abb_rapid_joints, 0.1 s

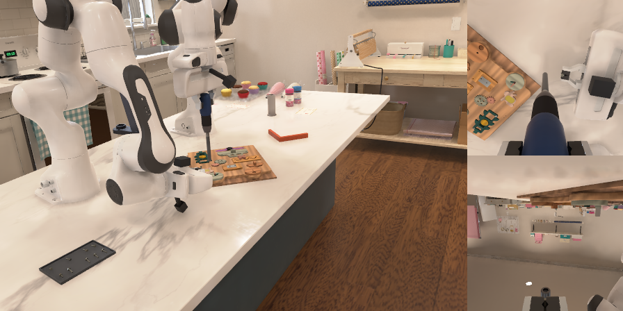R joints -9 27 -2 142 89 82 11, 480 -248 102, 20 97 -15, -98 20 -1, 2. L joints 26 35 36 80 -21 72 59, 489 -200 298, 0 0 -100, -8 -100 0, 35. Camera 1167 -1151 567, -50 80 -35, 86 51 -6
T_ROB_R: MoveAbsJ [-8.9,26.6,-2.2,142.3,89.5,82.4,10.9], vmax, fine, tool0;
T_ROB_R: g_MoveTo 1.6;
T_ROB_L: MoveAbsJ [25.7,35.0,36.2,80.3,-21.1,71.5,58.8], vmax, fine, tool0;
T_ROB_L: g_MoveTo 34.5;

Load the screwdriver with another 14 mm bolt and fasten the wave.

T_ROB_R: MoveAbsJ [-8.8,26.6,-2.1,142.2,89.7,82.3,10.9], vmax, fine, tool0;
T_ROB_R: g_MoveTo 0.0;
T_ROB_L: MoveAbsJ [25.8,34.9,36.2,80.3,-21.1,71.6,58.8], vmax, fine, tool0;
T_ROB_L: g_MoveTo 24.6;
